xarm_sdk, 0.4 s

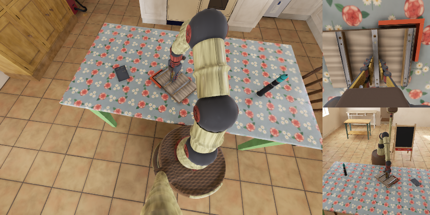R 593 -114 799, 0 0 -100, 92 39 0, 16. Base. Camera 33 171 1623, 38 -13 -91, -31 -95 0
arm.set_servo_cartesian([592.6, -113.8, 799.5, 179.7, 0.1, 113.2])
arm.set_gripper_position(104)
base.move(0.0, 0.0, 0.0)

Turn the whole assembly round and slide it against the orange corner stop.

arm.set_servo_cartesian([592.9, -112.9, 797.8, 179.8, 0.1, 112.7])
arm.set_gripper_position(195)
base.move(-0.1, -0.1, 0.0)
